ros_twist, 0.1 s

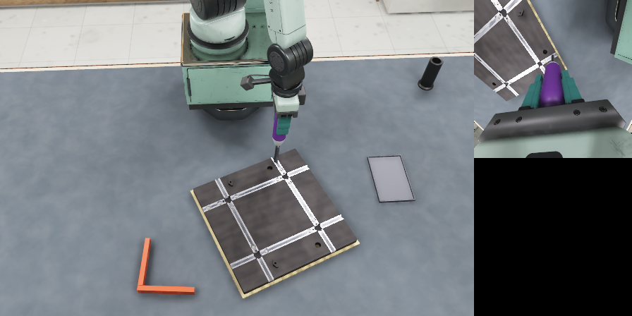R 263 117 182, 0 0 -100, -100 -4 0, 34. Camera 1001 -31 1071, -58 3 -81, 5 100 0

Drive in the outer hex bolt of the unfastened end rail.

twist: {linear: {x: 0.003, y: -0.001, z: 0.014}, angular: {x: 0.00, y: 0.00, z: 0.00}}
gripper: {position: 0.025}
